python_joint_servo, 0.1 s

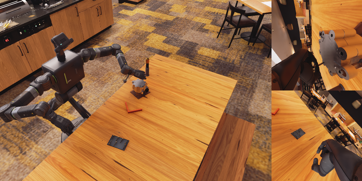R joints 88 85 -65 108 93 -72 4, 435 -399 304, 0 0 -100, 94 34 0, 8, tips 18 31 106, 18 64 108, 7 44 74, -10 40 66, -21 39 60. L joints 61 70 -70 111 17 -84 28, 484 486 159, -1 77 -63, -100 0 2, 0, tips 18 -37 106, 19 -52 108, 7 -45 63, -10 -43 56, -22 -42 51. Torso joints 275. Base. Camera 1263 -829 1383, -41 62 -67, 84 54 -2
right.servo_j([1.536, 1.479, -1.133, 1.888, 1.625, -1.263, 0.071])
right.gripper.move(0.008)
right.move_thumb(0.018, 0.031, 0.106)
right.move_index(0.018, 0.064, 0.108)
right.move_middle(0.007, 0.044, 0.074)
right.move_ring(-0.010, 0.040, 0.066)
right.move_little(-0.021, 0.039, 0.060)
left.servo_j([1.072, 1.220, -1.228, 1.944, 0.300, -1.466, 0.495])
left.gripper.move(0.000)
left.move_thumb(0.018, -0.037, 0.106)
left.move_index(0.019, -0.052, 0.108)
left.move_middle(0.007, -0.045, 0.063)
left.move_ring(-0.010, -0.043, 0.056)
left.move_little(-0.022, -0.042, 0.051)
torso.move(0.275)
base.move(0.000, 0.000, 0.000)

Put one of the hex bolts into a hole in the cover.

left.servo_j([1.068, 1.225, -1.229, 1.944, 0.298, -1.460, 0.498])
left.move_thumb(0.018, -0.040, 0.104)
left.move_index(0.020, -0.048, 0.105)
left.move_ring(-0.010, -0.044, 0.056)
